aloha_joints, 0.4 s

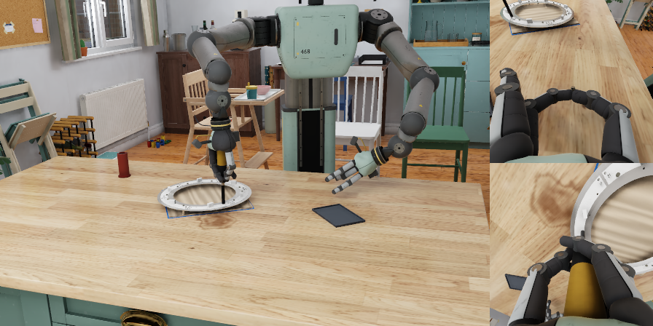R joints 87 42 -103 59 -72 7 -101, 648 -389 115, 7 5 -100, -86 -50 -8, 21, tips 0 -2 143, 23 -7 141, 0 37 147, -23 -10 140. L joints 57 20 -76 53 -65 36 96, 516 -24 50, -30 -82 -49, -94 35 0, 0, tips 0 9 129, 23 -89 140, 0 -4 131, -23 -88 140. Torso joints 754. Base. Camera 2224 -415 622, -96 5 -28, 6 100 -4
[0.993, 0.345, -1.333, 0.932, -1.140, 0.621, 1.677, 0.00, 0.000, 0.009, 0.129, 0.023, -0.089, 0.140, 0.000, -0.004, 0.131, -0.023, -0.088, 0.140, 1.524, 0.726, -1.793, 1.027, -1.252, 0.124, -1.768, 0.17, 0.000, -0.002, 0.143, 0.023, -0.007, 0.141, 0.000, 0.037, 0.147, -0.023, -0.010, 0.140, 0.754, 0.000, 0.000, 0.000]

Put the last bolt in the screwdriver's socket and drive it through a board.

[0.995, 0.341, -1.336, 0.925, -1.140, 0.624, 1.674, 0.00, 0.000, 0.005, 0.126, 0.023, -0.094, 0.137, 0.000, -0.001, 0.129, -0.023, -0.088, 0.140, 1.445, 0.727, -1.640, 0.986, -1.316, 0.038, -1.828, 0.05, 0.000, 0.011, 0.135, 0.023, -0.006, 0.141, 0.000, 0.011, 0.140, -0.023, -0.008, 0.141, 0.754, 0.000, 0.000, 0.000]
